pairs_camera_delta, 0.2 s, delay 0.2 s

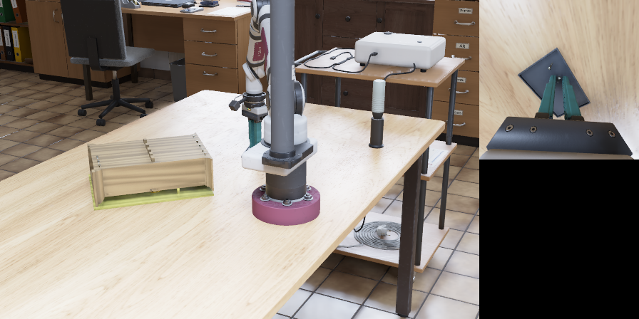R 48 -36 2180, 2 94 35, -59 -27 76, 13. Camera 1517, -2 -93 -35

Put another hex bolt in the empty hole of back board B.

position x=-1 y=-5 z=-1 rotation rx=+0.2 ry=+1.3 rz=+0.4 grip=+8
